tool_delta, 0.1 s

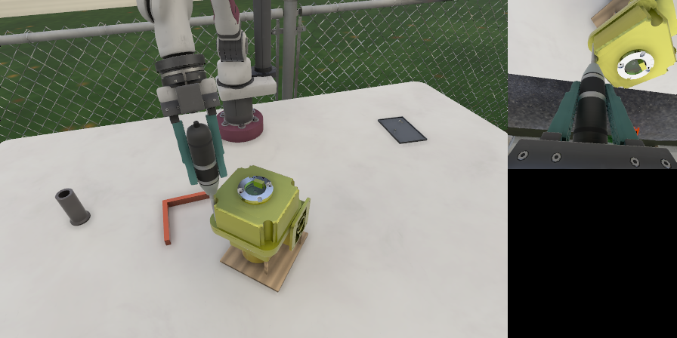R -84 296 336, 15 90 -40, 95 -2 31, 35. Camera 561, -2 65 76, 100 4 0

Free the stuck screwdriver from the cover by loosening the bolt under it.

R500500500500500500465
